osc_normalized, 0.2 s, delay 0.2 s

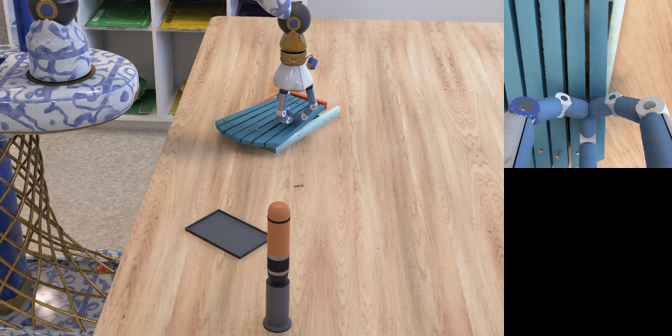R 601 3 44, 0 0 -100, 51 -86 0, 0, tips 0 -8 133, 7 4 133, -6 4 133. Base. Camera 632 -1795 903, -6 87 -48, 100 7 0

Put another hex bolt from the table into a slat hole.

[0.010, 0.029, 0.059, 0.000, -0.001, -0.007, 1.00, 0.000, 0.000, 0.000, 0.000, 0.000, 0.000, 0.000, 0.000, 0.000, 0.000, 0.000, 0.000]
